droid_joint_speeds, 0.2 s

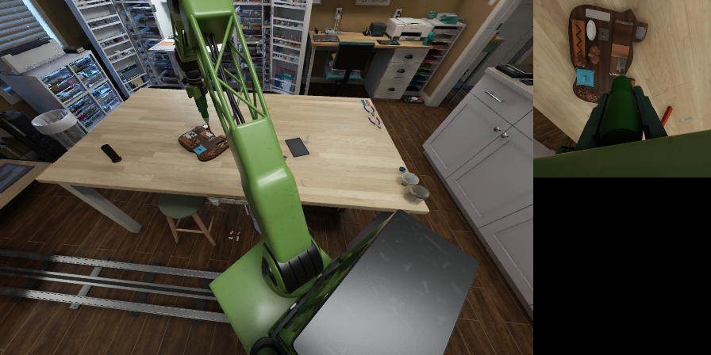R joints 12 38 92 0 49 -44, 888 -172 190, 2 0 -100, 53 -85 1, 37. Torso joints 555. Base. Camera -2 145 710, 48 -41 -78, -65 -76 0

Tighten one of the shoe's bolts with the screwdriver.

[0.15, -0.20, 0.44, 0.00, -0.24, -0.15, 0.72, 0.000, 0.000, 0.000, 0.00]
